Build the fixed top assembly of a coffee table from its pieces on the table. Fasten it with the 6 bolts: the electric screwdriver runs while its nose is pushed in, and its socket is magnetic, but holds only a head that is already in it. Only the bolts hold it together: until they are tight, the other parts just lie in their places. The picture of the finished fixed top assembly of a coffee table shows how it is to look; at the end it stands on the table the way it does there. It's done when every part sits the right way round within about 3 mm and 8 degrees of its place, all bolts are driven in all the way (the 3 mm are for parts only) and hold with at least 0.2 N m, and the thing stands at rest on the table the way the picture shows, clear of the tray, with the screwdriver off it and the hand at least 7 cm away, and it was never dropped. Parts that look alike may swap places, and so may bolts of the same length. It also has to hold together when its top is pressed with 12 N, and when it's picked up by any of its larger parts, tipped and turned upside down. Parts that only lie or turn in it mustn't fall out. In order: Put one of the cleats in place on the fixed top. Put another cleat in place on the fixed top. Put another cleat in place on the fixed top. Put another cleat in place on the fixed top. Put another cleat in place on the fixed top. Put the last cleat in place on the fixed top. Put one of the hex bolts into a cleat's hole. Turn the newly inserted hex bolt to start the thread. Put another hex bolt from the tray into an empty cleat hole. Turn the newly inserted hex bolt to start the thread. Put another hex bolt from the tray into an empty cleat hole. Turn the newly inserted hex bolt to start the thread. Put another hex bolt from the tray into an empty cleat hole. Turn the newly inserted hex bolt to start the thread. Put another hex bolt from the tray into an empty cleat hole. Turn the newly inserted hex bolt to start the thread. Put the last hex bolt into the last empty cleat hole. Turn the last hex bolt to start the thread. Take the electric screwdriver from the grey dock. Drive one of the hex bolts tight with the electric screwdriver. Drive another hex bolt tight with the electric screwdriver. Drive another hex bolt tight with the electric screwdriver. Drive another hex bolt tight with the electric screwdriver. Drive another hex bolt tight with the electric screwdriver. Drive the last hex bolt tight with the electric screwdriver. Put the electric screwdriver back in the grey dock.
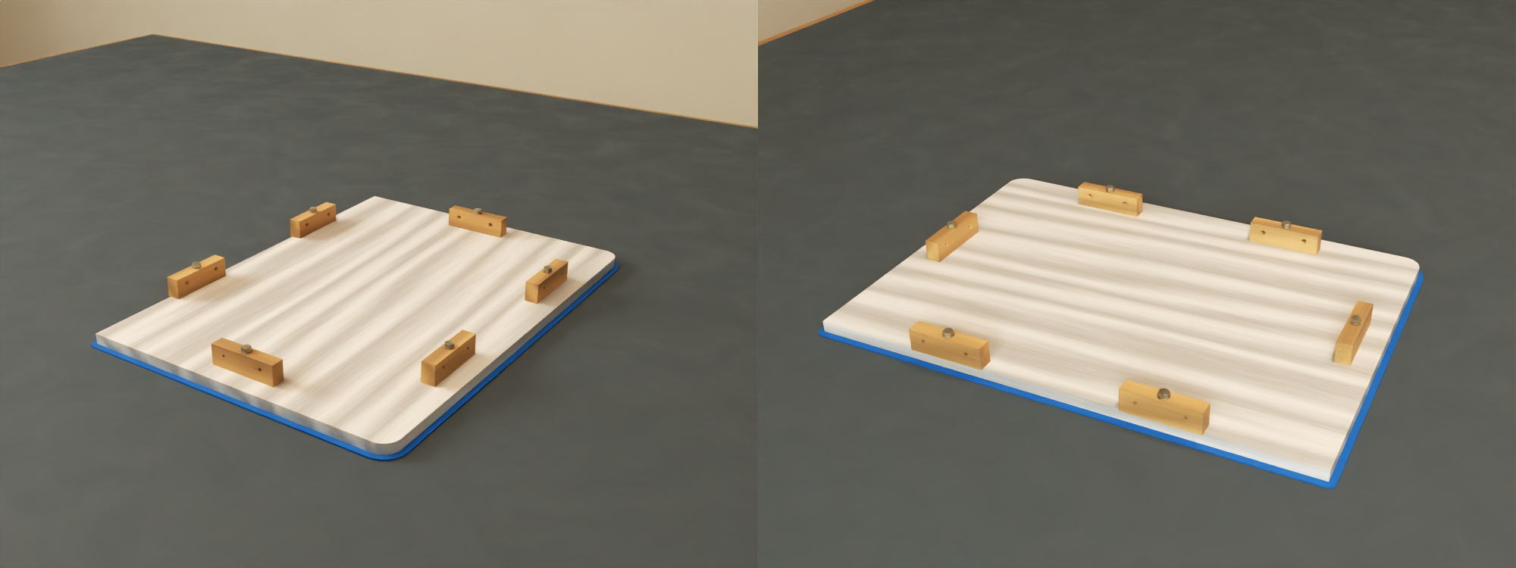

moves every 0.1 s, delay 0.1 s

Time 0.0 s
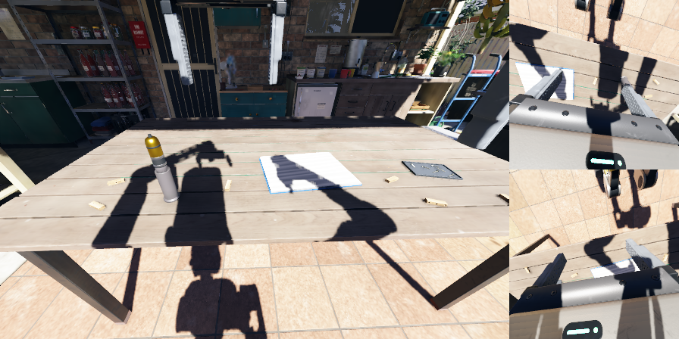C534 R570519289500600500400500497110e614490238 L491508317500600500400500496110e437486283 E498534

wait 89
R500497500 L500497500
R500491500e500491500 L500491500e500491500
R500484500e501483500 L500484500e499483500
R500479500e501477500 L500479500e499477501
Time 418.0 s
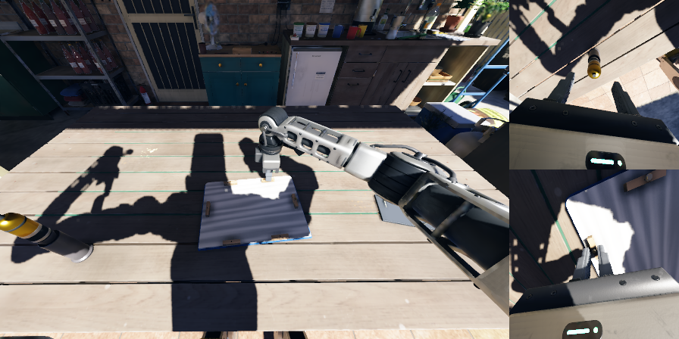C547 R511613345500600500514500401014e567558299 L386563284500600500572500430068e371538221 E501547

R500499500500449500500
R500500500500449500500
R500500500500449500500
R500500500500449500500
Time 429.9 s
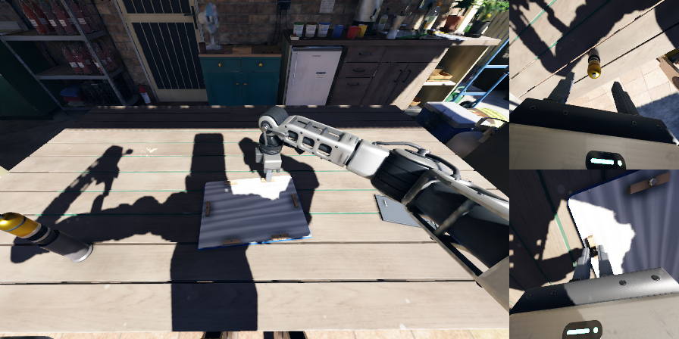C547 R512611345500600500507500400014e568557299 L386562284500600499572500430068e371538221 E501547

R509491497499492502500
R518493494499485503500
R528496491500477505500
R534498488500472506500
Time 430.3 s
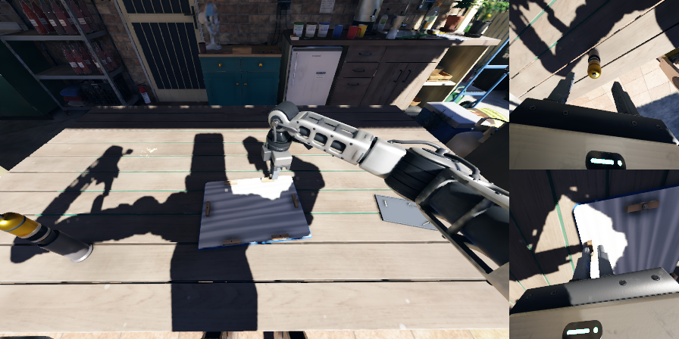C547 R519609342495600499528501404014e578556297 L386563284500600499572500430068e371538221 E501547

R536500487500471506500
R536501488501470507524
R536501488501469507500
R537500487502469507500
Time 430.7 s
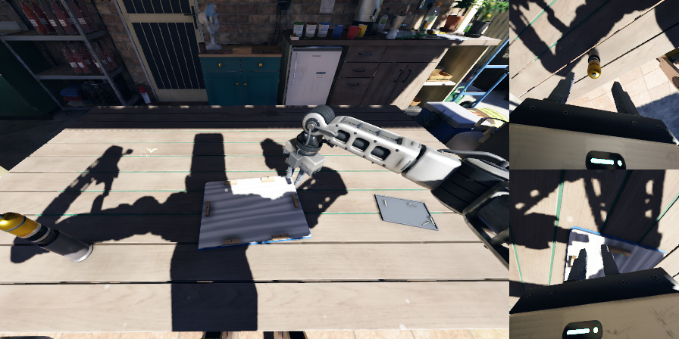C547 R535609337486599496567507426038e594556289 L386562284500600500572500430068e371538221 E501547

R536499488503470508500
R536500489504470508500
R537501488504470508500
R537500488505470508500
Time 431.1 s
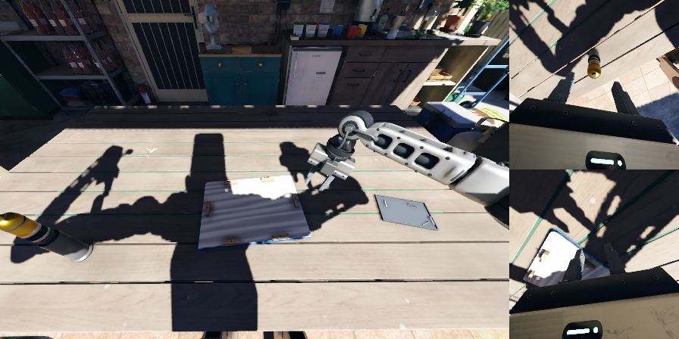C547 R553609331475597493593521469038e608554278 L386562284500600500572500430068e371538221 E501547

R536500487506470508500
R536499488507471509500
R536500488507471509500
R536501488508471509500
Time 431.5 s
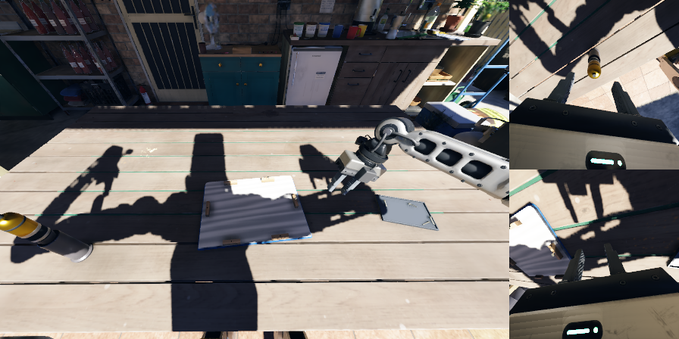C547 R567608326467594491594533508038e617551267 L386562284500600500572500430068e371538221 E501547

R535501487509471509500
R535500487510471509500
R535500488510472509500
R535500488510472510500
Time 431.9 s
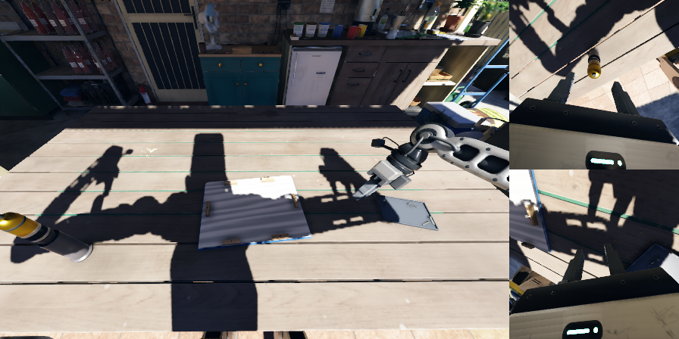C547 R583609321459591488576541551038e622548258 L386562284500600500572500430068e371538221 E501547

R536500487511472510500
R537500488513473510500
R537500488513473510500
R536500488513473510500
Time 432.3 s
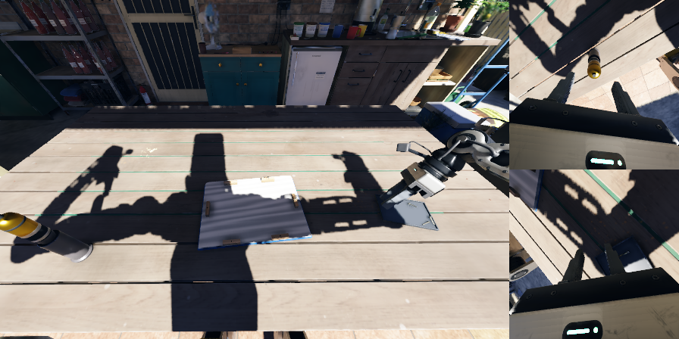C547 R599608315451586486542538583038e625546253 L386562284500600500572500430068e371538221 E501547

R536500488514474511500
R536500488515474511500
R536500489515474511500
R535501490515475511500
